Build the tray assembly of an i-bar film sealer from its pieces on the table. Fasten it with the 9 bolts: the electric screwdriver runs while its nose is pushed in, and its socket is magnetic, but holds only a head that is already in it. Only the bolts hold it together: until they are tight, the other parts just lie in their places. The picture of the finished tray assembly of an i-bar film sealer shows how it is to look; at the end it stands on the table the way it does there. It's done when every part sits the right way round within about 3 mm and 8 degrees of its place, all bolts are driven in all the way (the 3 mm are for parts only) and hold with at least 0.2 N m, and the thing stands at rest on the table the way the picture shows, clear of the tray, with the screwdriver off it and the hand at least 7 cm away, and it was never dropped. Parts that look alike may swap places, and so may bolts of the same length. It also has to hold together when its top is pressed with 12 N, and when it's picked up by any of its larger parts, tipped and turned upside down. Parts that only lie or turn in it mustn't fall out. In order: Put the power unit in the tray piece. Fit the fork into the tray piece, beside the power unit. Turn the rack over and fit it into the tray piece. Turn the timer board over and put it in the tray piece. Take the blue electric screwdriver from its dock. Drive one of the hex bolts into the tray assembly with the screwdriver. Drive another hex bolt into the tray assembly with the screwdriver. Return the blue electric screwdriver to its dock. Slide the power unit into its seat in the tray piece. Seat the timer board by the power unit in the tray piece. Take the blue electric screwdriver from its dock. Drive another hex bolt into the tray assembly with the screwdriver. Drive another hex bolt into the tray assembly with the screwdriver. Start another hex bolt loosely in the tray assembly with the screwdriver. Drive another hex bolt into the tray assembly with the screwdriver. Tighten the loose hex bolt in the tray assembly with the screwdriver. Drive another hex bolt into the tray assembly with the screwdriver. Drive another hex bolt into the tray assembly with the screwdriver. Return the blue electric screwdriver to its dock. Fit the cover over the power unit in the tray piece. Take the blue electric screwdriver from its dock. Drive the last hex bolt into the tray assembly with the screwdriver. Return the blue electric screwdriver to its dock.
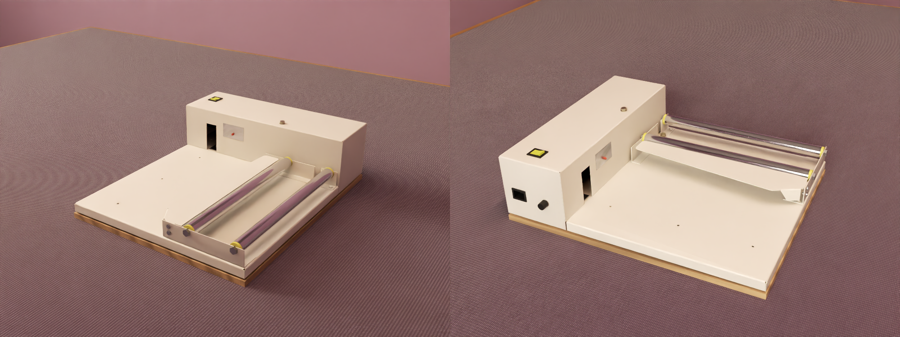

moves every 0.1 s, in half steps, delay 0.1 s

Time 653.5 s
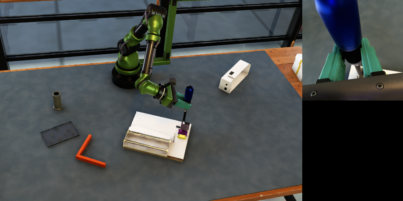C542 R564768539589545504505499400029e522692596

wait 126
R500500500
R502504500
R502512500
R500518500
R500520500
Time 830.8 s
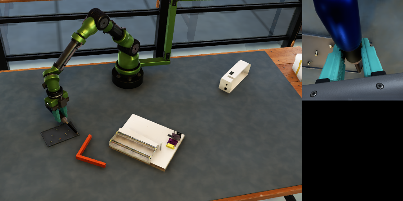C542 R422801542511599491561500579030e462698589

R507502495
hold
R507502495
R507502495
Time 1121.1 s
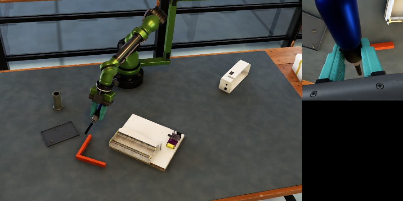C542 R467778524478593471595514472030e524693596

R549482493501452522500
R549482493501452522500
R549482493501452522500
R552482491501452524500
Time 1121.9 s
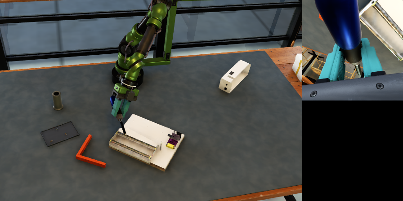C542 R489771520471584454579548539030e530689612

R537488495503464525500e461476521
R541486494503462525500e447474517
R546486490504462529500e458482512
R548484489503460533500e475490507
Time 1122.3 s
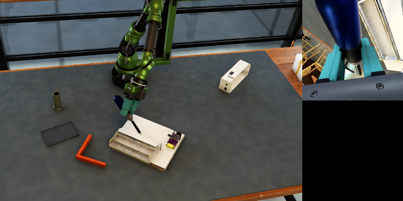C542 R498769519469579448553560559030e521684616

R548484489503458535500e487494506
R550488491505458535500e497498504
R550490491505460537500e506502499
R550490489505462537500e509504495
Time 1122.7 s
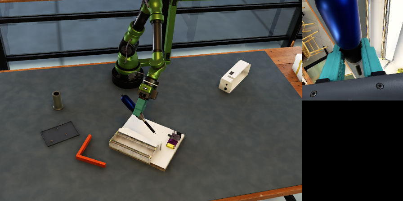C542 R509766517466572440515568572030e520684617

R548490489507464537500e509504493
R548492489507464539500e511506492
R550496491506464541500e514508490
R550496491506464541500e514508488
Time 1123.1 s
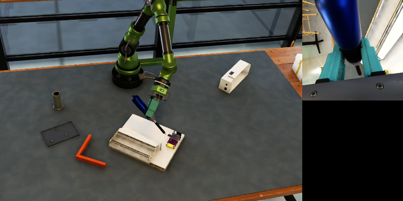C542 R520764515463564433474562574030e523685615

R550494489508466542500e512508486
R550494491508468542500e512510484
R549494493508470542500e514510484
R549496493508470544500e517512482
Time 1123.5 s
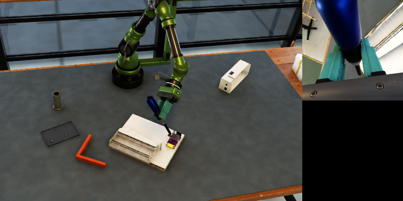C542 R532763513461556427439543566030e526687612

R549498493508472544500
R550500491508472544500
R546504492508474542500e530520488
R539510493507480535500
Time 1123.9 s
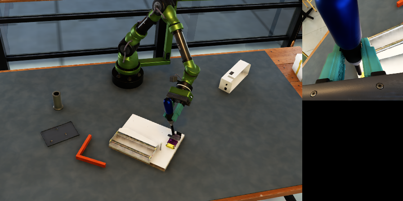C542 R542764511459548422416515553030e532691609

R529518494504486527500e526520486
R521526497501490518500
R508530499501494510500
R504526503
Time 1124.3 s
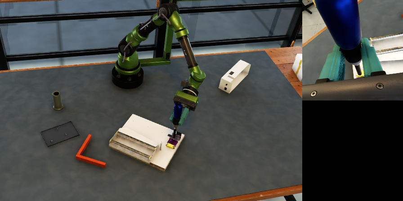C542 R547769510459543420411500546030e537695607

R500520502
hold
hold
hold
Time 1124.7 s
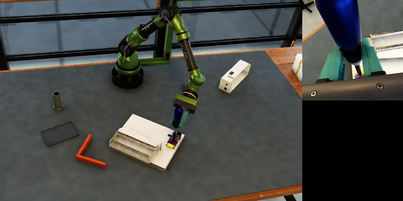C542 R547772510459543420411500546030e539697606

hold
hold
hold
hold
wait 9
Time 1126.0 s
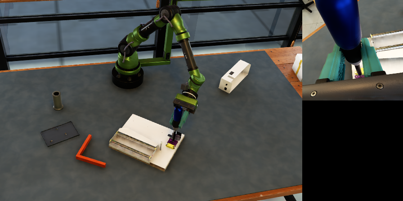C542 R547772510459543420411500546030e539696606

hold
hold
hold
hold
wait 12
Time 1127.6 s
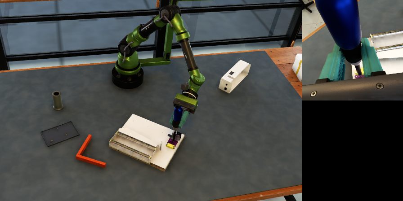C542 R547772510459543420411500546030e539696606

hold
hold
hold
hold
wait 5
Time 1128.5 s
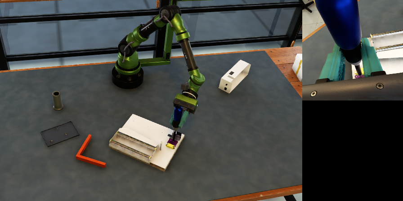C542 R547772510459543420411500546030e539696606

hold
hold
hold
hold
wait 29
